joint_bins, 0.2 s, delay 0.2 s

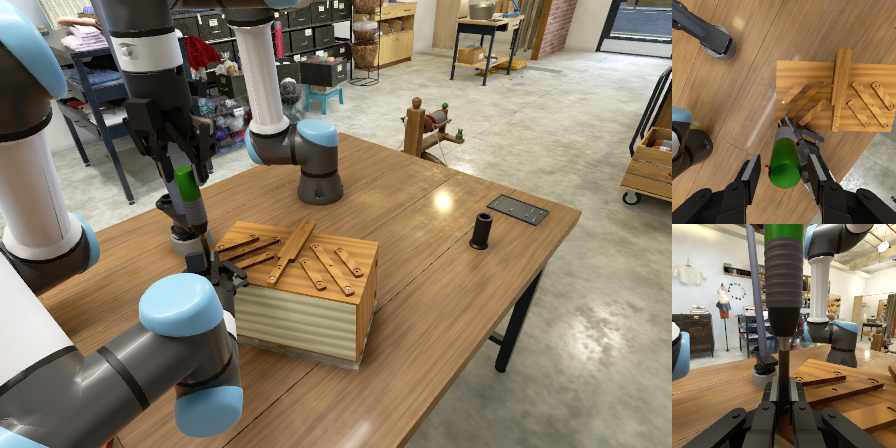R joints 8 28 102 39 52 0, 329 -101 190, -86 50 0, 50 86 0, 9. L joints 50 9 77 86 90 -10, 316 -96 365, -1 1 -100, 87 50 0, 50. Camera 854 -306 619, -58 58 -57, 72 70 -3

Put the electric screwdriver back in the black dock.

128 128 128 128 128 128 15 128 128 131 131 128 128 150
